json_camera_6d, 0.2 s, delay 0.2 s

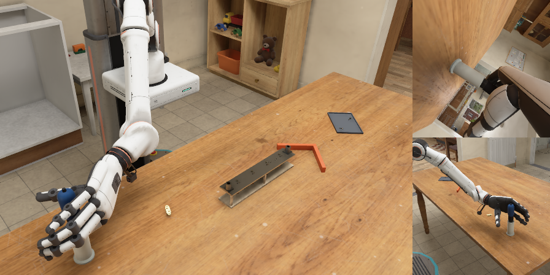R -345 185 802, -90 36 -23, 42 59 -70, 136, tips 21 -15 175, 30 144 178, 6 149 178, -18 149 173, -39 142 148. Base. Camera 717, 1 -84 -55
{"arm": {"position": [-0.345, 0.185, 0.802], "rotation": [0.117, 0.725, 0.679, 0.415, 0.586, -0.696], "gripper": 0.136, "thumb": [0.021, -0.015, 0.175], "index": [0.030, 0.144, 0.178], "middle": [0.006, 0.149, 0.178], "ring": [-0.018, 0.149, 0.173], "little": [-0.039, 0.142, 0.148]}, "base": [0.000, 0.000, 0.000]}

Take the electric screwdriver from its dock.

{"arm": {"position": [-0.364, 0.193, 0.793], "rotation": [0.116, 0.725, 0.679, 0.418, 0.584, -0.696], "gripper": 0.136, "thumb": [0.021, -0.016, 0.176], "index": [0.030, 0.149, 0.177], "middle": [0.006, 0.149, 0.178], "ring": [-0.018, 0.150, 0.173], "little": [-0.040, 0.147, 0.146]}, "base": [0.000, 0.000, 0.000]}
